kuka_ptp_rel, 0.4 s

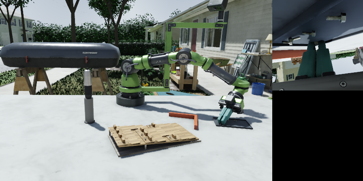R joints -63 72 13 50 -95 116 96, 327 408 21, 52 -61 -60, 76 65 0, 6. Camera 1157 4 359, -97 2 -24, 2 100 1

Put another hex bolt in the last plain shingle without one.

PTP_REL {A1 1.48, A2 -4.11, A3 2.52, A4 1.81, A5 -3.19, A6 3.33, A7 -3.25}
GRIP(3.3)
